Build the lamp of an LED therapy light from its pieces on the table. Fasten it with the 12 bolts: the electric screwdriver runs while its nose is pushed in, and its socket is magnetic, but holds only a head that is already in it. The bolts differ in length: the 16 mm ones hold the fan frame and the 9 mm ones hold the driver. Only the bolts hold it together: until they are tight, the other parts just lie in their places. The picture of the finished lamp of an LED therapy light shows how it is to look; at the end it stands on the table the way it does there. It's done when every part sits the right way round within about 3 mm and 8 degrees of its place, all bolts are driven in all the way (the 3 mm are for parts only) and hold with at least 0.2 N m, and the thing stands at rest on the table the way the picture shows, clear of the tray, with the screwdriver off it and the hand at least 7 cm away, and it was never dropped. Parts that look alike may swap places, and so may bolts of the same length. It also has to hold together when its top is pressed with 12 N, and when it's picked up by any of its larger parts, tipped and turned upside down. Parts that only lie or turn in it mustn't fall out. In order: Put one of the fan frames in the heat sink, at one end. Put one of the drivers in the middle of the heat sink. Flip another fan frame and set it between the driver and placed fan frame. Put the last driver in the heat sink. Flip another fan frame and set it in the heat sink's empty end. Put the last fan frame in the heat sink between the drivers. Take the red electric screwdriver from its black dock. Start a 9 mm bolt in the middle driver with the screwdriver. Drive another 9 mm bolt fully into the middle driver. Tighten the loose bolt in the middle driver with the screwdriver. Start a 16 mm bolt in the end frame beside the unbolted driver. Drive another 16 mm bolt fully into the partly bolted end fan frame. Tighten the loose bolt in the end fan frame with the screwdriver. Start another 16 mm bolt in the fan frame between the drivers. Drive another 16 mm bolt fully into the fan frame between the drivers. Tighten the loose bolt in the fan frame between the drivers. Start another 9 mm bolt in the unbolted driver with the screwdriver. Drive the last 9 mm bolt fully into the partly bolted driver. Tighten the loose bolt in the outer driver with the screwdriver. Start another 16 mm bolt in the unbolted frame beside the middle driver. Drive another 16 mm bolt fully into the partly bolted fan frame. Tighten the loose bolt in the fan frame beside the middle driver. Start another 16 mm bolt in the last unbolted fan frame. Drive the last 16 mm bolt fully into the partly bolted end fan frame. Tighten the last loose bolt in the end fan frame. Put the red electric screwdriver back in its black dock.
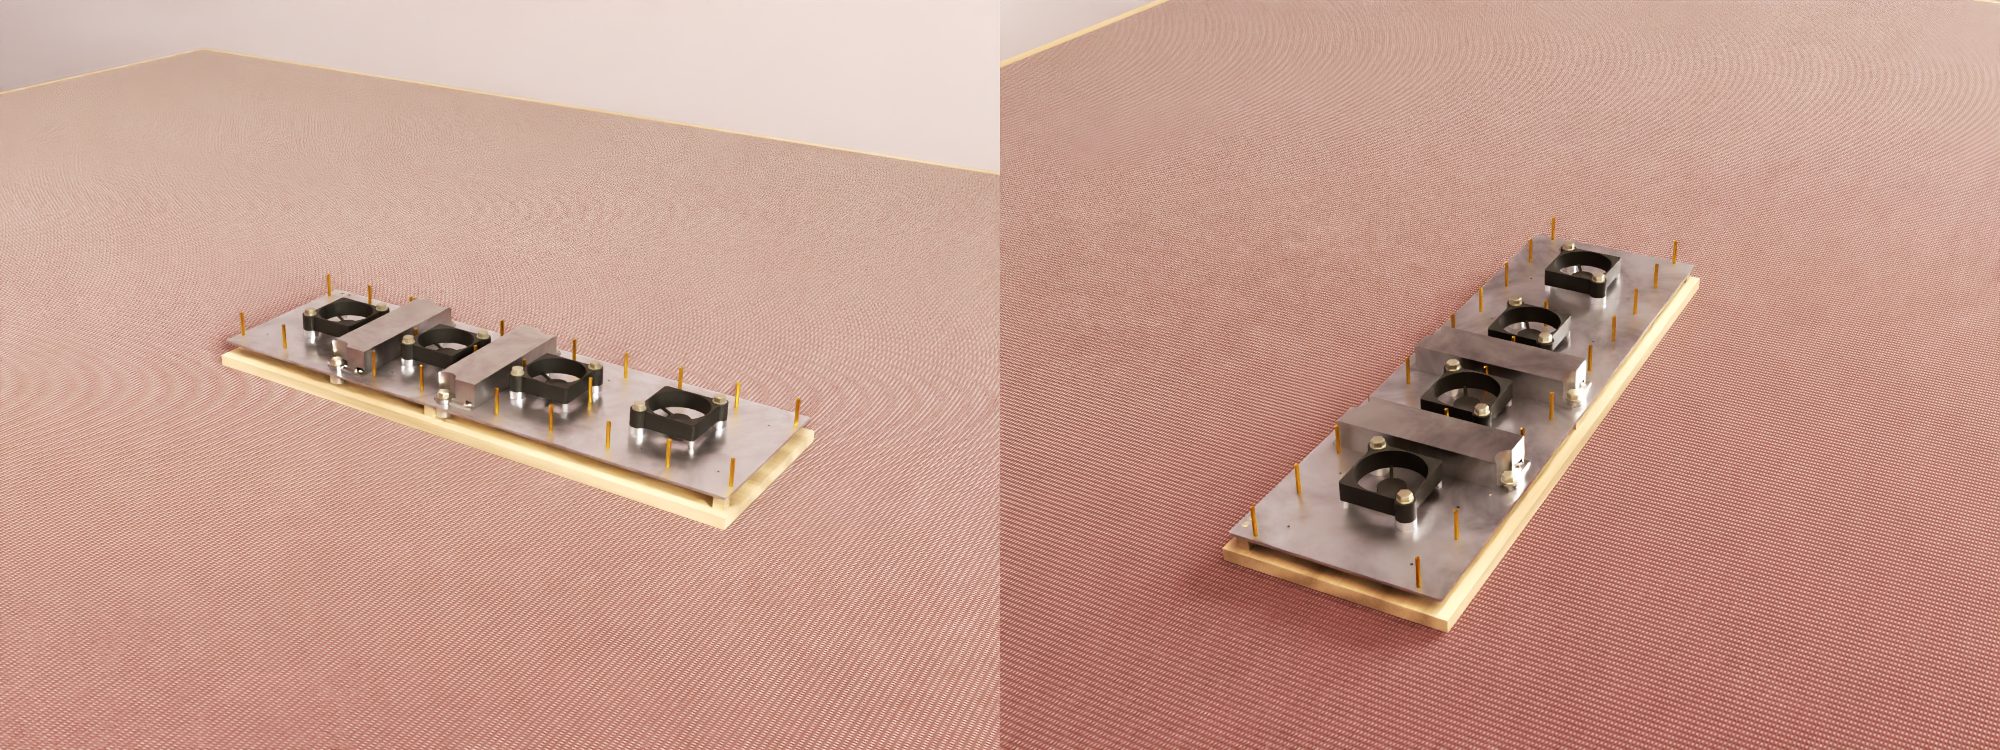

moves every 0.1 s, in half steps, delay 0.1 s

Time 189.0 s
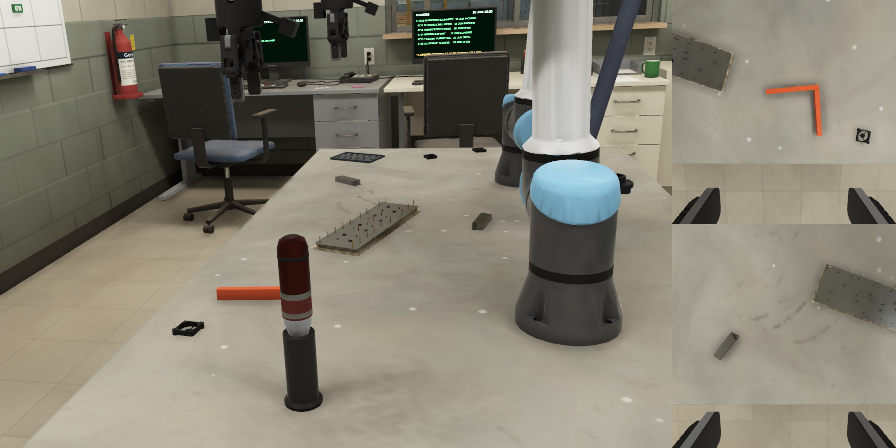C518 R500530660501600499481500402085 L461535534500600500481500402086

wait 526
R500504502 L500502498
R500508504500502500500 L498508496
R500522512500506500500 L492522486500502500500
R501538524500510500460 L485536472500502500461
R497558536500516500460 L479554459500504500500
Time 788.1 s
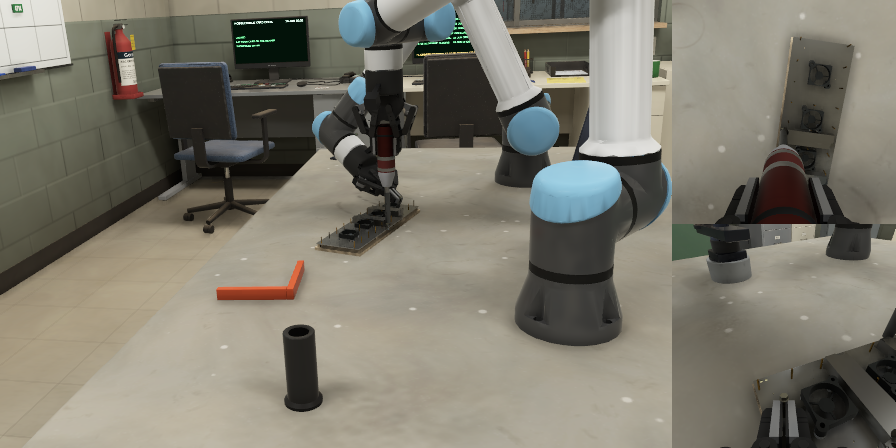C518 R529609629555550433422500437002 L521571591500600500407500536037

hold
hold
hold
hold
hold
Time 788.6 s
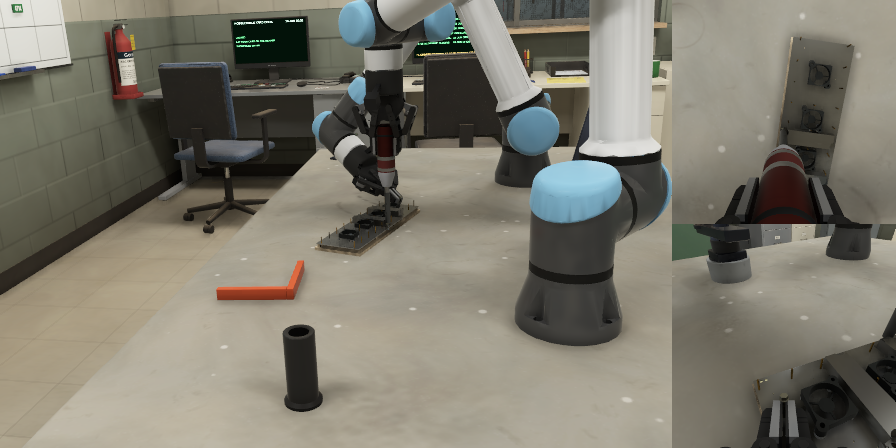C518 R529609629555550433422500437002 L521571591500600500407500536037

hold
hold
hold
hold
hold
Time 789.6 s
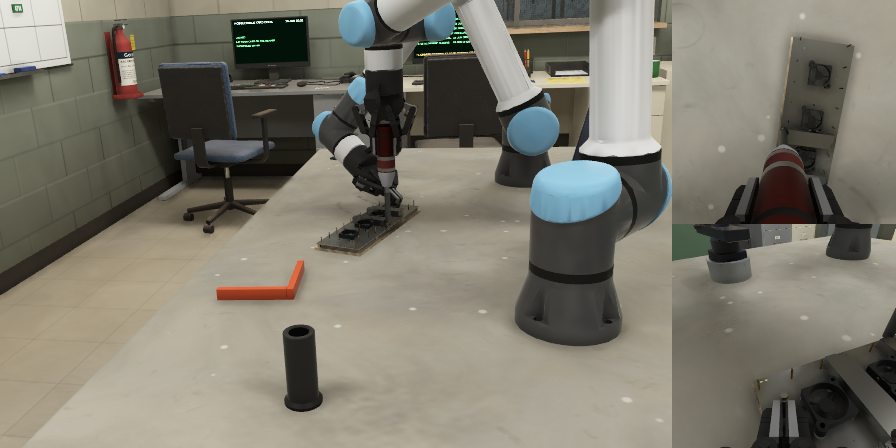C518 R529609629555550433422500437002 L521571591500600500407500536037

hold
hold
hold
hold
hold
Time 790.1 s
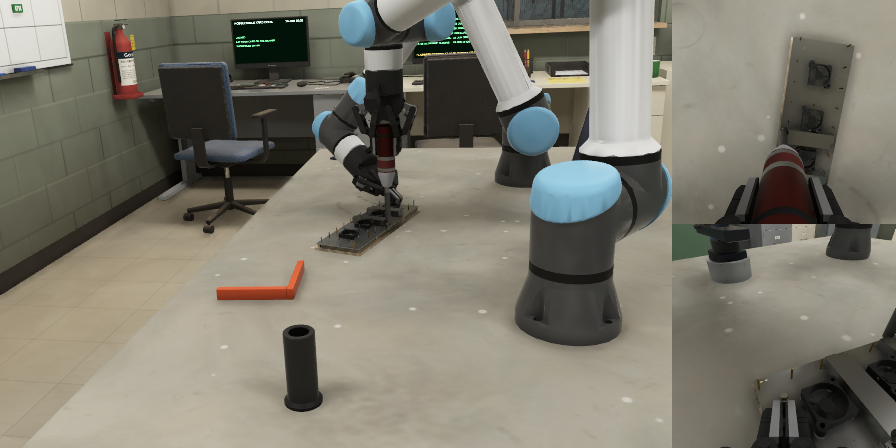C518 R529609629555550433422500437002 L521571591500600500407500536037

hold
hold
hold
hold
hold
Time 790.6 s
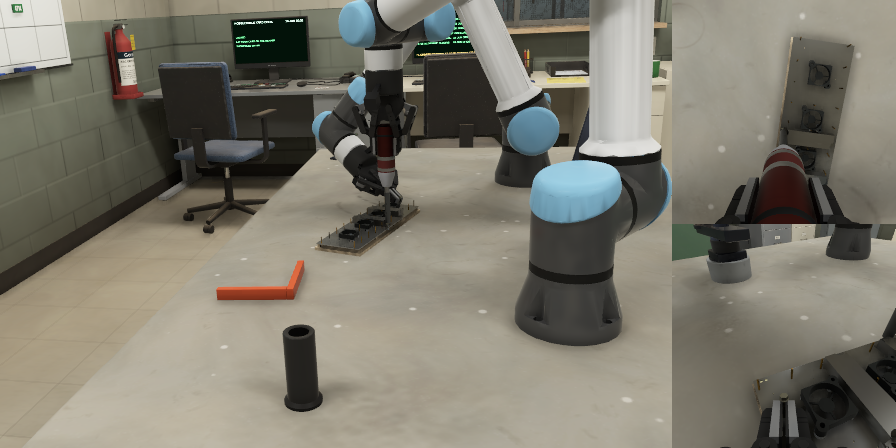C518 R529609629555550433422500437002 L521571591500600500407500536037

hold
hold
hold
hold
hold
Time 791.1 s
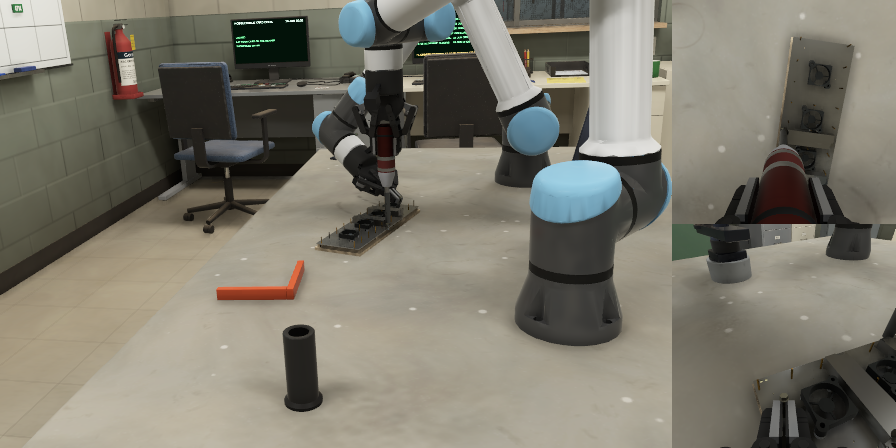C518 R529609629555550433422500437002 L521571591500600500407500536037

hold
hold
hold
hold
hold
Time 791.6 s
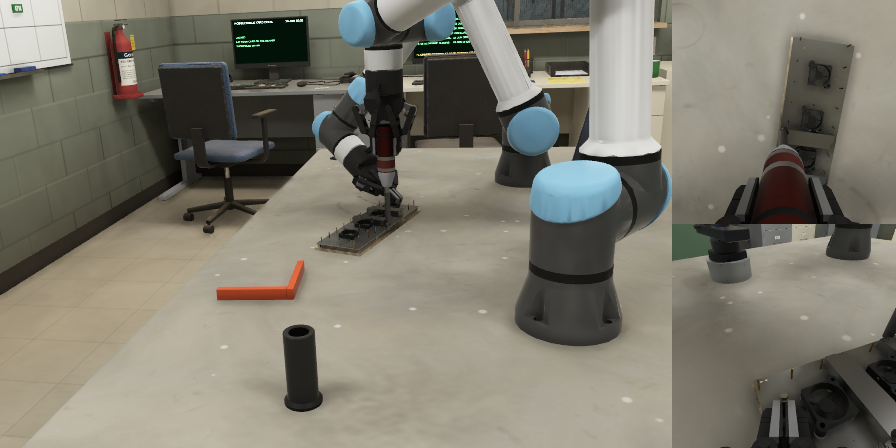C518 R529609629555550433422500437002 L521571591500600500407500536037

hold
hold
hold
hold
hold
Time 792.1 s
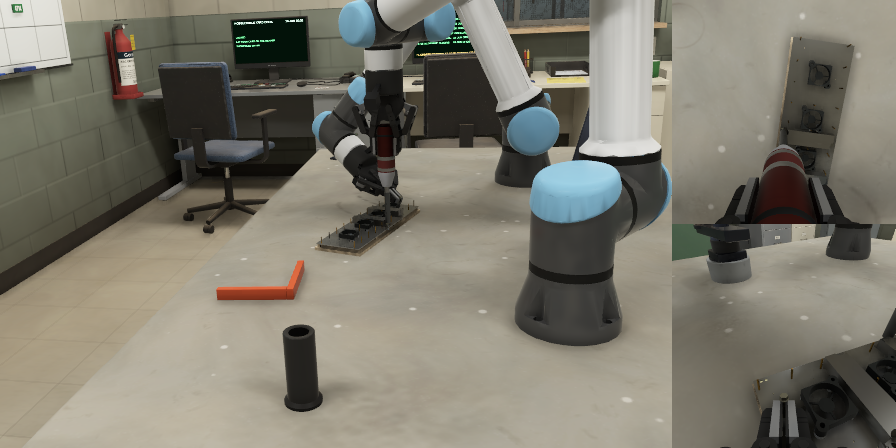C518 R529609629555550433422500437002 L521571591500600500407500536037

hold
hold
hold
hold
hold
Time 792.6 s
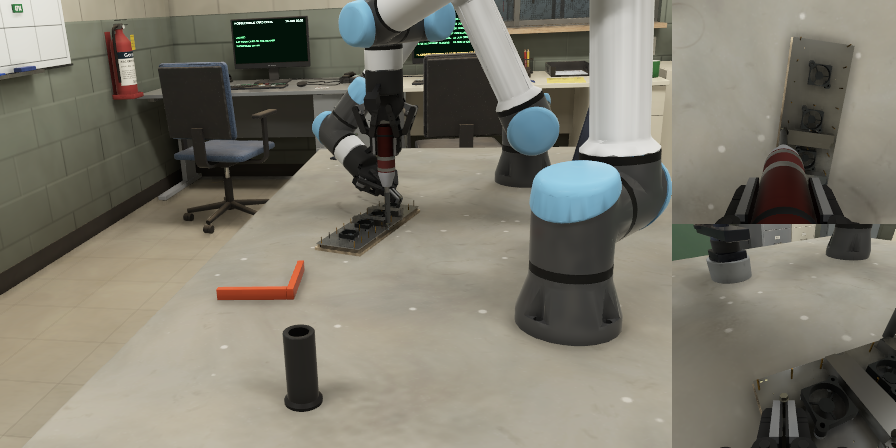C518 R529609629555550433422500437002 L521571591500600500407500536037

hold
hold
hold
hold
hold
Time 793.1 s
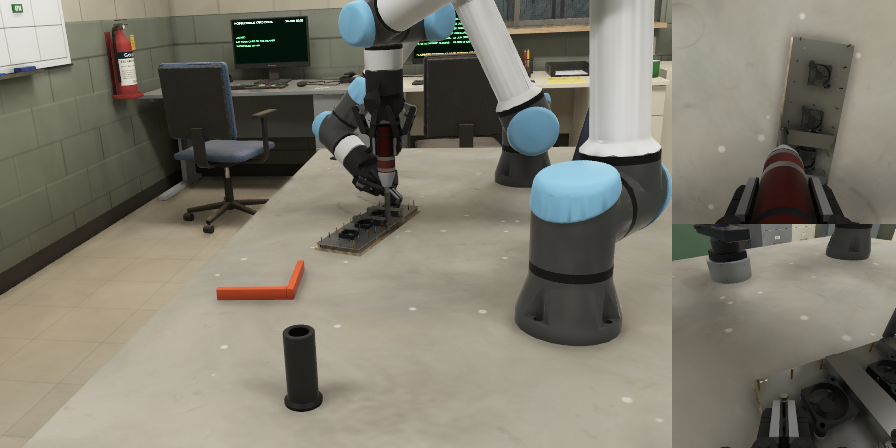C518 R529609629555550433422500437002 L521571591500600500407500536037

hold
hold
hold
hold
hold
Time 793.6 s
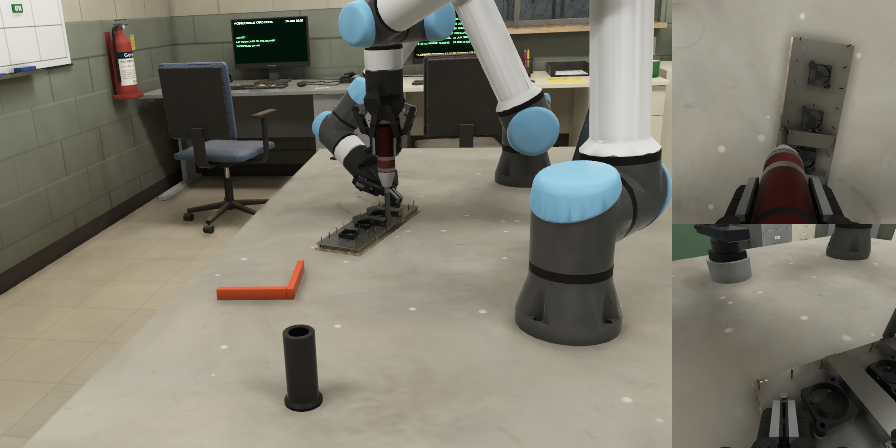C518 R529609629555550433422500437002 L521571591500600500407500536037

hold
hold
hold
hold
hold
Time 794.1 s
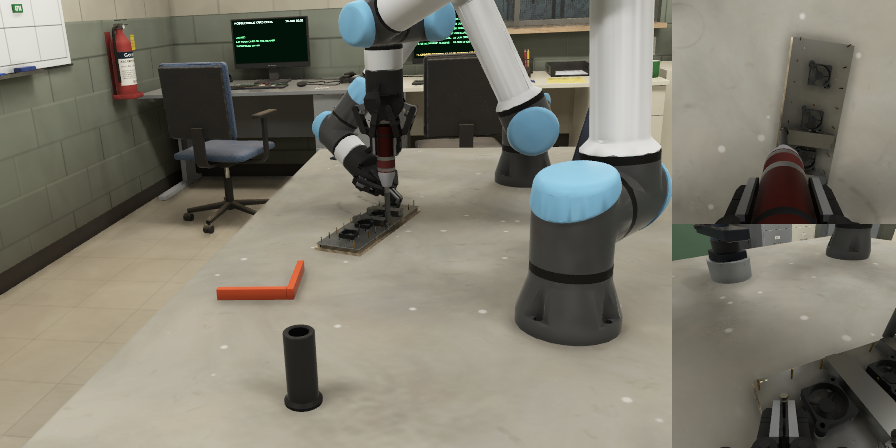C518 R529609629555550433422500437002 L521571591500600500407500536037

hold
hold
hold
hold
hold
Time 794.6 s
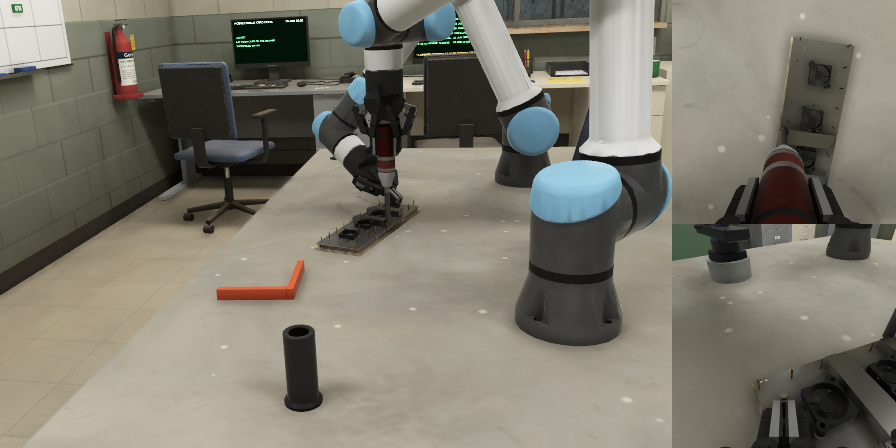C518 R529609629555550433422500437002 L521571591500600500407500536037

hold
hold
L500500500
L500496502
L500492502
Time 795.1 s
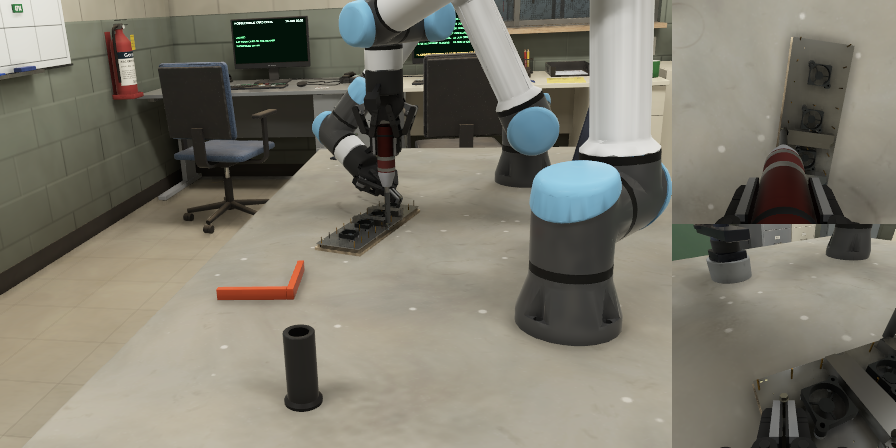C518 R529609629555550433422500437002 L521571591500600500407500536037

L500482502
L500476500
L500474500
L500478500
L500482502
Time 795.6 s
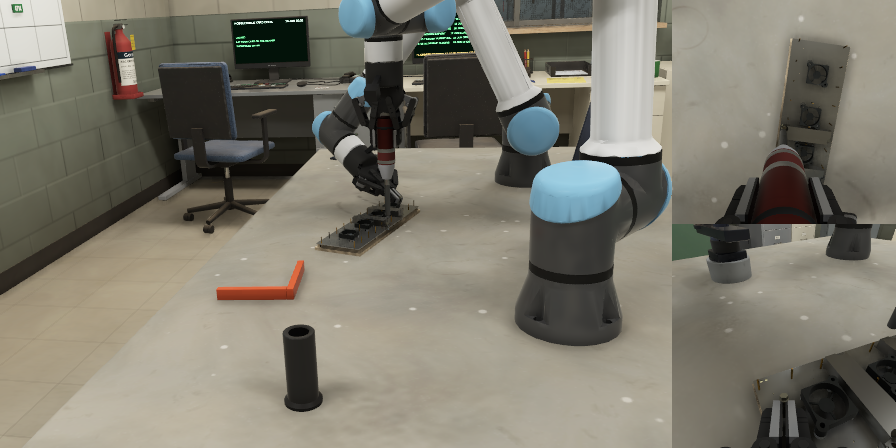C518 R529609629555550433422500437002 L521566591500600501407500536037

L500488500
L498492500
L498494500
hold
hold
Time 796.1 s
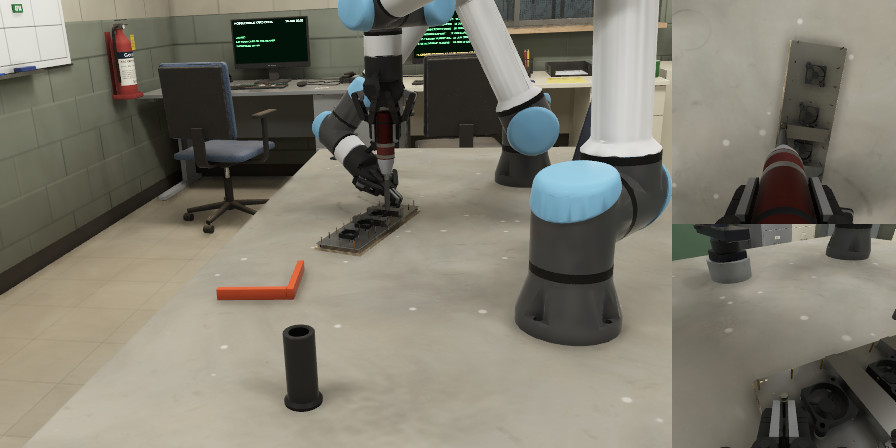C518 R529609629555550433422500437002 L521564591500600500407500536037

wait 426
R500498500
R500492500
R502478500
R500468498
R494466492
R484468484
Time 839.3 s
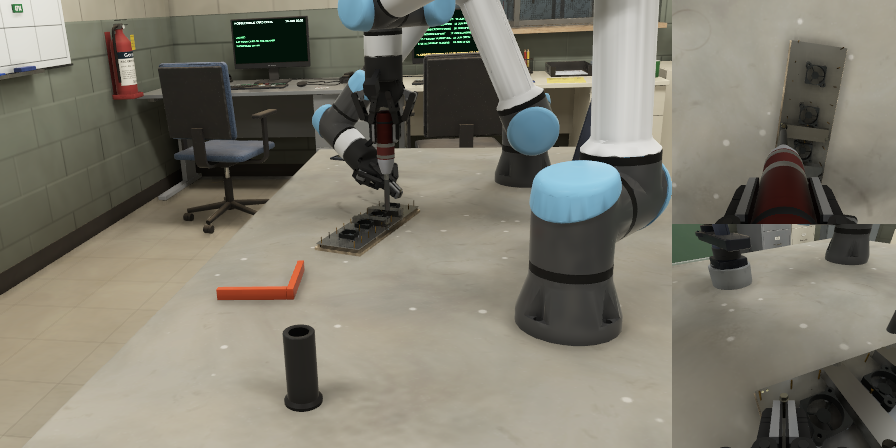C518 R529604629555550433422500437002 L521564591500600500407500536037

R473474469
R465480457
R461488453
R463498457
R473510467
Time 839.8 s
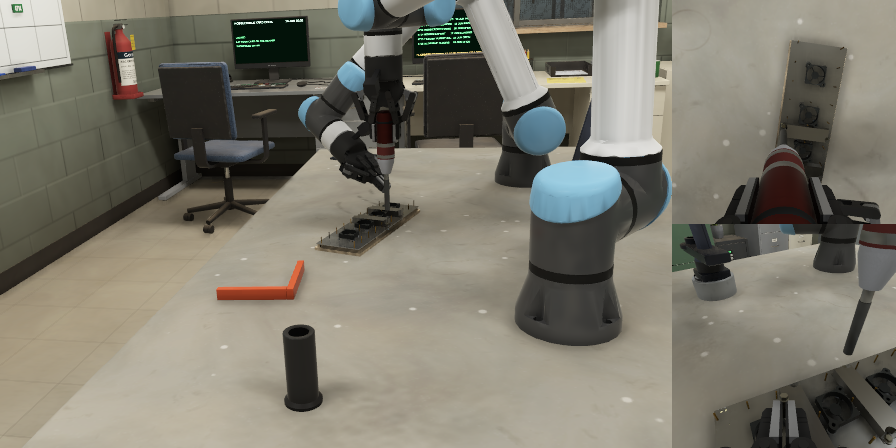C518 R519598618555550433423501436002 L521564591500600500407500536037

R483520480
R492526492
R496526498
R498520500
R500514502
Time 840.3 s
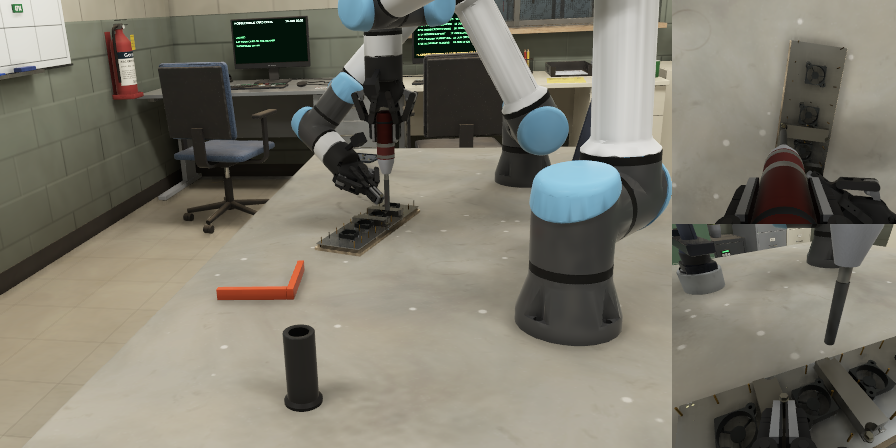C518 R517604615555550433423500437002 L521564591500600500407500536037

R500508500
R500504500
R500504500
hold
hold
hold
R500506500
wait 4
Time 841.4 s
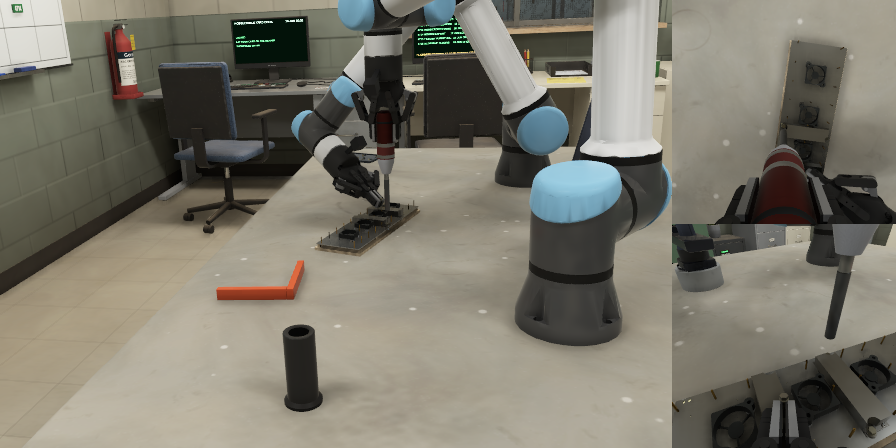C518 R517605615555549433423500437002 L521564591500600500407500536037

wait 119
L500502500
L498508498
L498514496
L498514498
L498512498
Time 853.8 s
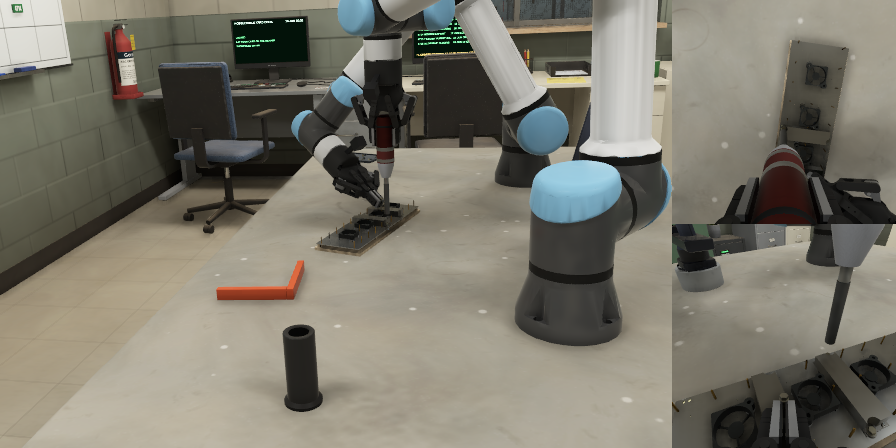C518 R517605615555549433423500437002 L521567591500600500407500536037

L500508498
hold
L500500500
hold
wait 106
L500502500
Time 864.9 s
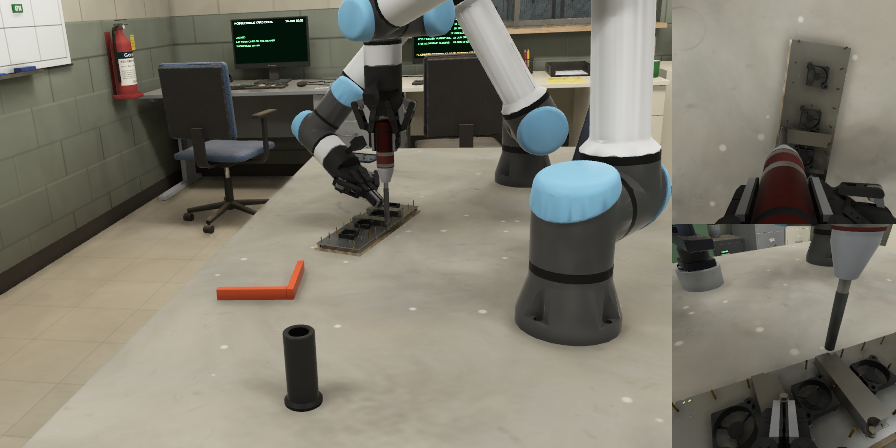C518 R517605615555549433423500437002 L521569590500600500407500536037

L500504500
L500506500
L500506500
L500506500
L500506500
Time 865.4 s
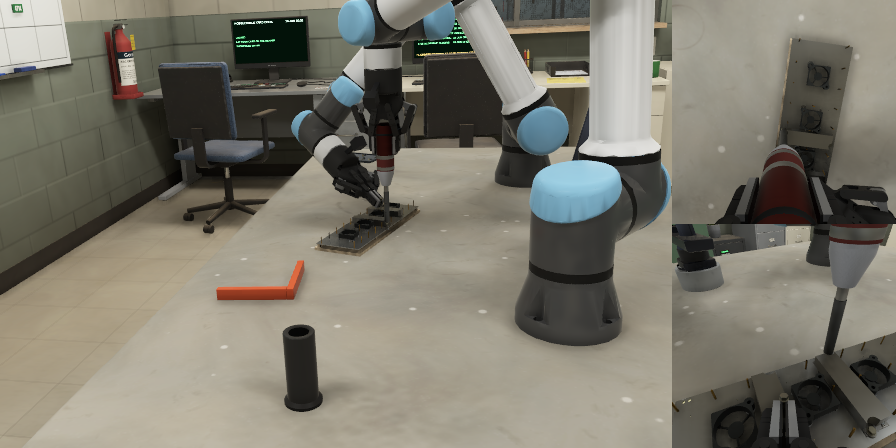C518 R517605615555549433423500437002 L521571590500600500407500536037

L500508500
L500510498
L500508500
L500508500
L500508500
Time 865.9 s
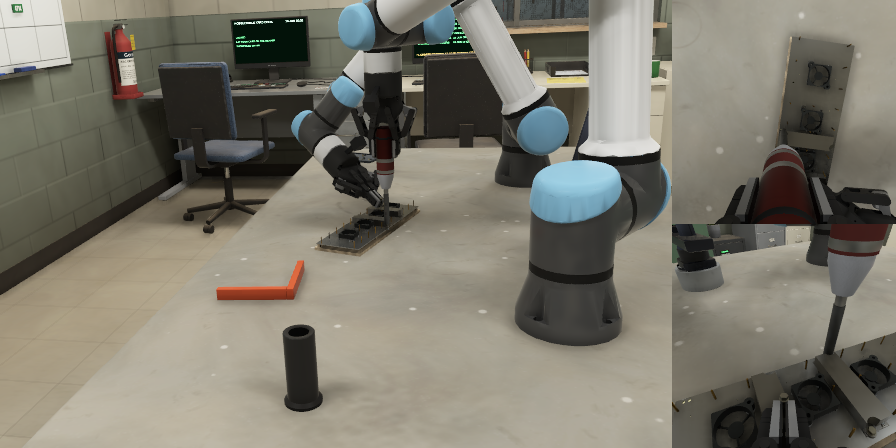C518 R517605615555549433422500437002 L521572590500600500407500536037

L500508498
hold
hold
L502506498
L502508500
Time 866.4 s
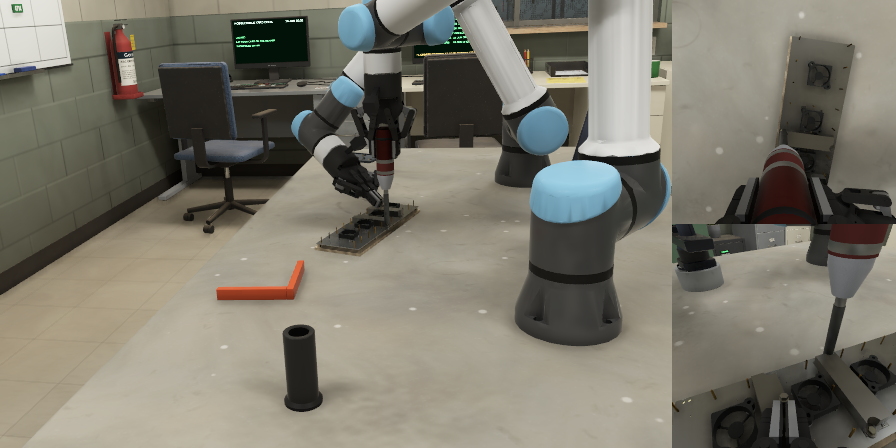C518 R517605615555549433422500437002 L521573590500600501407500536037

hold
hold
hold
L500506498
hold
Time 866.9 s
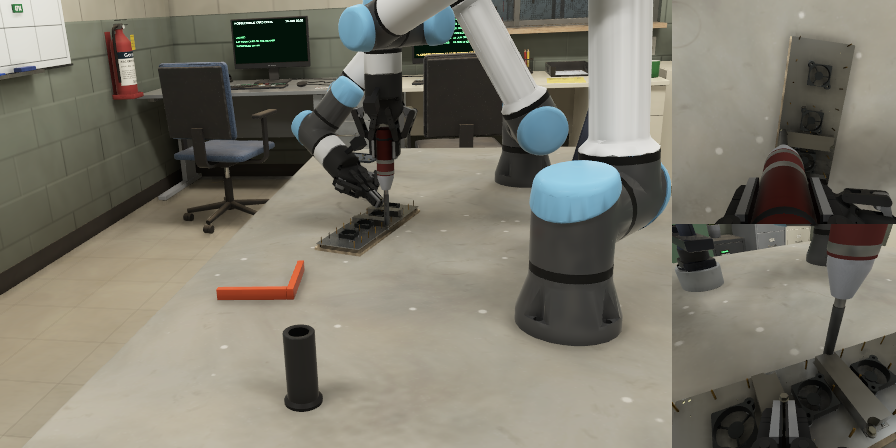C518 R517605615555549433422500437002 L521573590500600500407500536037

hold
hold
L502508500
hold
hold
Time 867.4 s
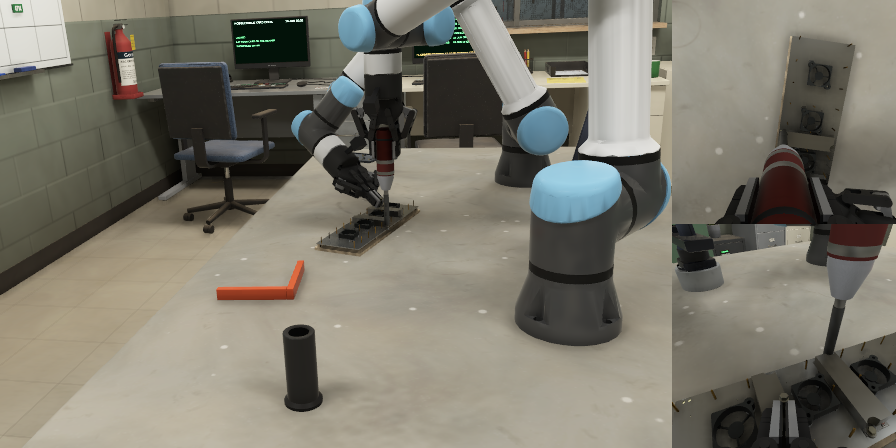C518 R517605615555549433422500437002 L521573590500600500407500536037

L500506498
hold
hold
hold
hold
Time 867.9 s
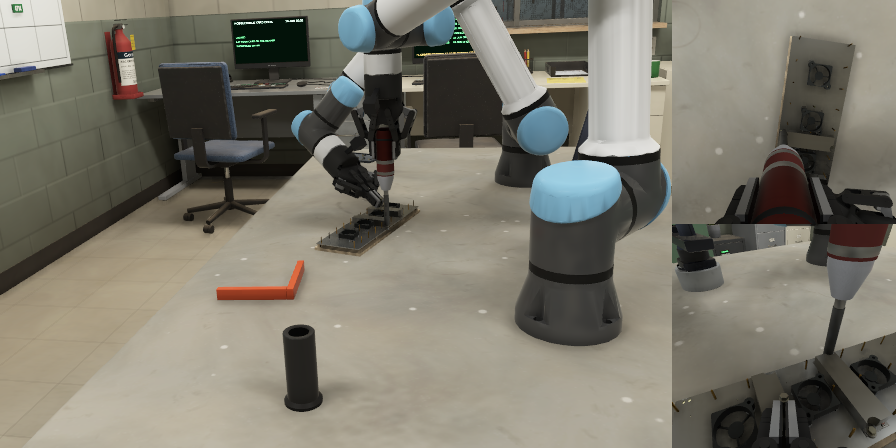C518 R517605615555549433422500437002 L521573590500600501407500536037

hold
hold
hold
hold
hold
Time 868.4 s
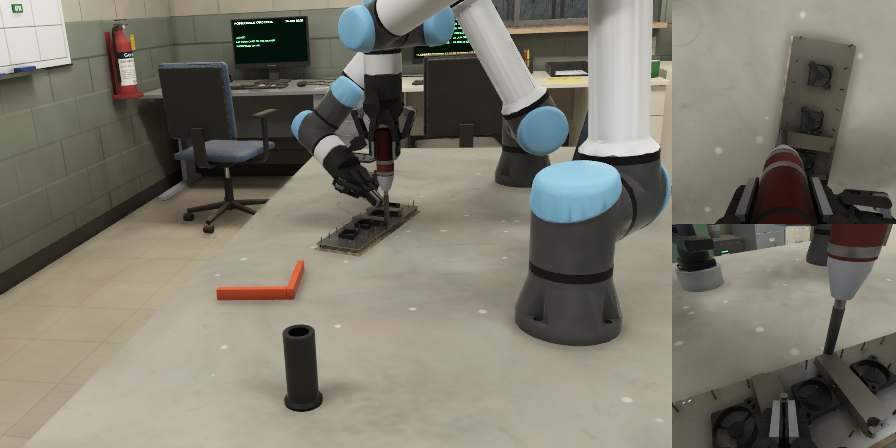C518 R517605615555549433422500437002 L521573590500600501406500535037

hold
hold
hold
hold
hold
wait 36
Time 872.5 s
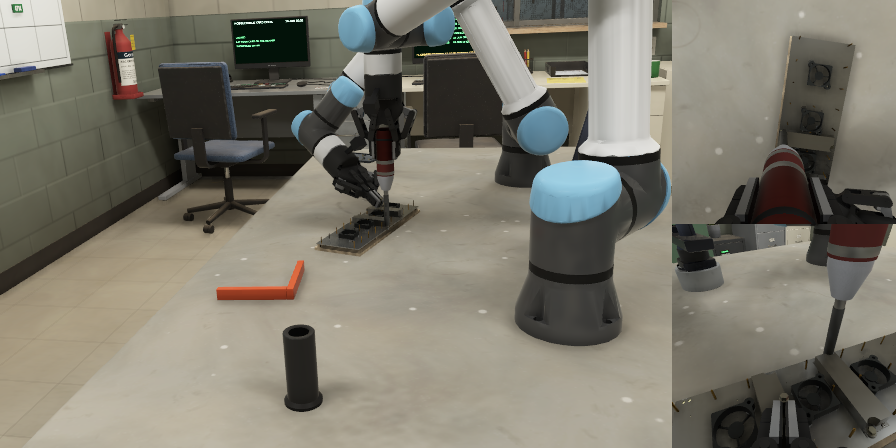C518 R517605615555549433422500437002 L521573590500600501407500536037

hold
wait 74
L500502500
L500496500
L502480498
L502464498
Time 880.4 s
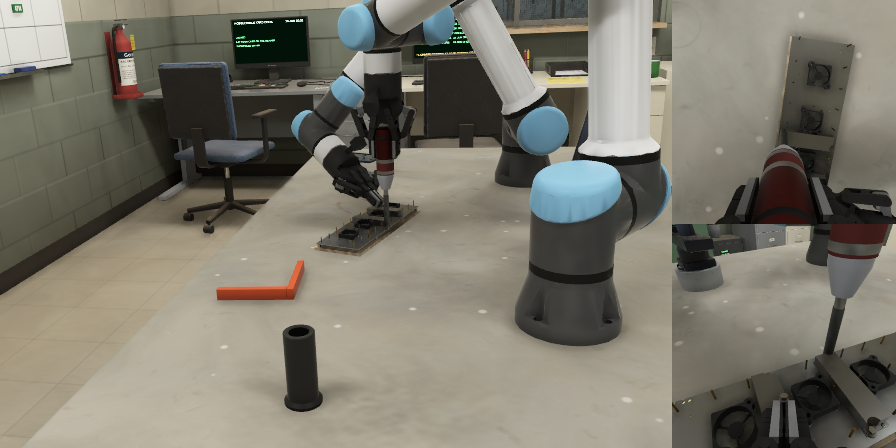C518 R517605615555549433422500437002 L521572590500600501407500536037

L498452500
L492452506
L481456519
L467456531
L453450539
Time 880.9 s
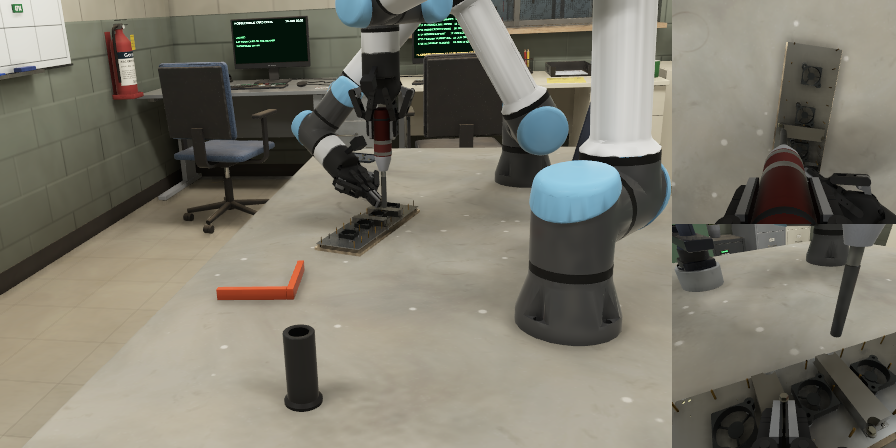C518 R517605615555549433422500437002 L518561593500600500407500536037

L445442548
R502502500 L445440550
R502498500 L449444546
R502484498 L455450541
R500470498 L463460535
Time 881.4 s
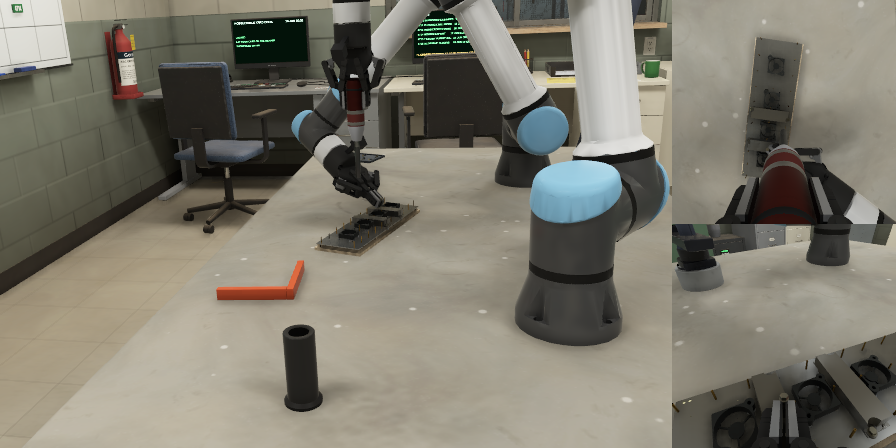C518 R517605615555550433422500437002 L505547604500600500407500536037

R496468498498500500500 L471470527
R490472498496502496500 L479478519
R480480499490502492500 L486488510
R468482497486504490500 L492494506
R458484495482506487500 L496498502
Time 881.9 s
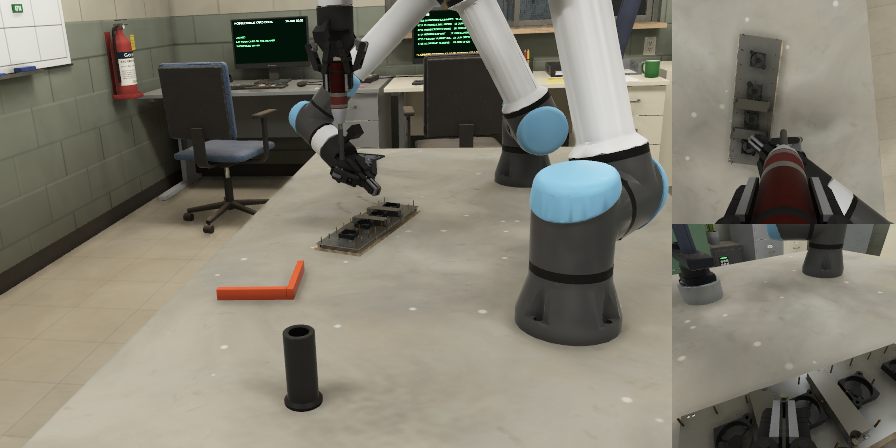C518 R514598615556545430422500438002 L498540610500600500407500536037

R452480493477506483500
R450482493475506481500
R452482493475506483500
R458484495478504485500
R466486497482504487500
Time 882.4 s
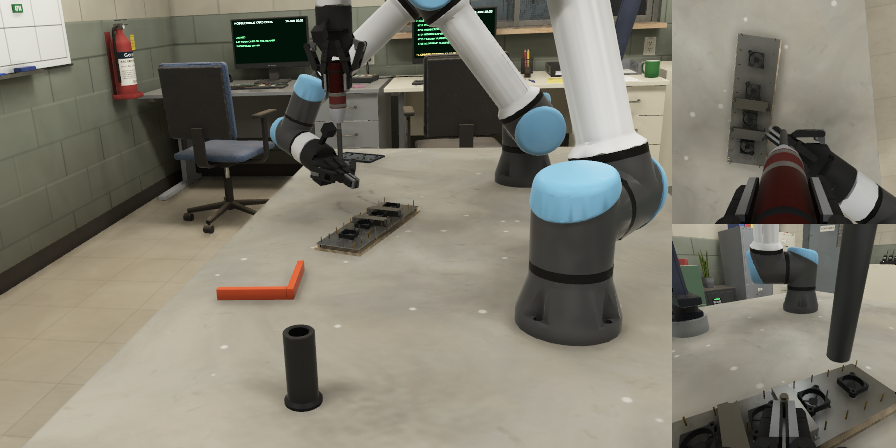C518 R502593613556524421418500442002 L497540610500600500407500536037

R474490497486502488500
R482494499490502492500
R490496498494502494500
R496498498
hold
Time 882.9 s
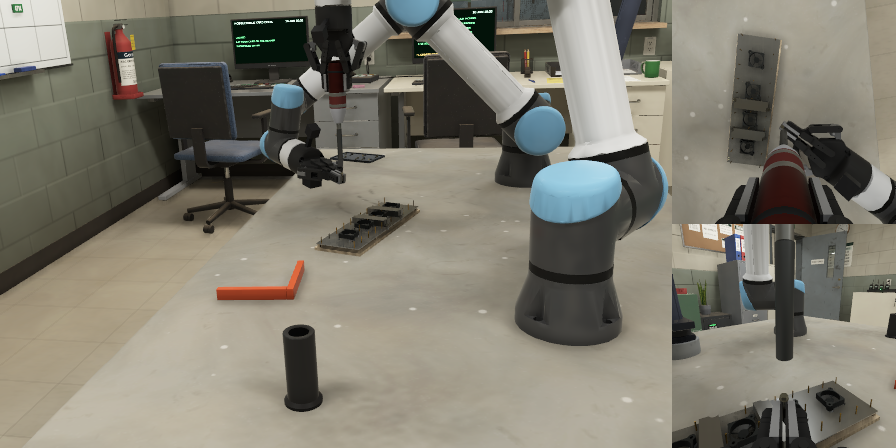C518 R496590612556511418417501444002 L497540610500600500407500536037

R500500500498500500500
hold
hold
hold
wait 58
L502506500
